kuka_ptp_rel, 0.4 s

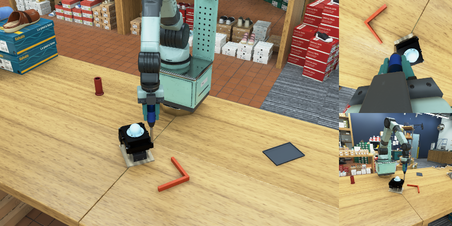R joints -7 29 12 114 -10 38 -9, 420 95 227, 1 0 -100, 58 -82 1, 33. Camera 1320 670 973, -72 -40 -57, -48 88 0

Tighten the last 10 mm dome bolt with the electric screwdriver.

PTP_REL {A1 0.35, A2 0.13, A3 -0.03, A4 -0.14, A5 0.00, A6 0.01, A7 -0.40}
GRIP(0.2)
